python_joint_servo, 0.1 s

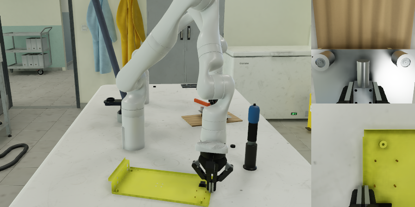R joints -35 43 27 108 -32 36 -22, 325 -684 786, 0 0 -100, -97 25 0, 0. L joints 17 49 -38 92 37 52 95, 446 10 823, 0 1 -100, -27 96 1, 24. Camera 166 -1569 1303, -1 96 -28, 100 1 -1
right.servo_j([-0.617, 0.759, 0.472, 1.880, -0.555, 0.636, -0.385])
right.gripper.move(0.000)
left.servo_j([0.299, 0.858, -0.670, 1.614, 0.644, 0.907, 1.655])
left.gripper.move(0.024)

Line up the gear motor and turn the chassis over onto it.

right.servo_j([-0.619, 0.760, 0.470, 1.880, -0.557, 0.634, -0.383])
left.servo_j([0.296, 0.858, -0.673, 1.611, 0.640, 0.907, 1.656])
left.gripper.move(0.000)
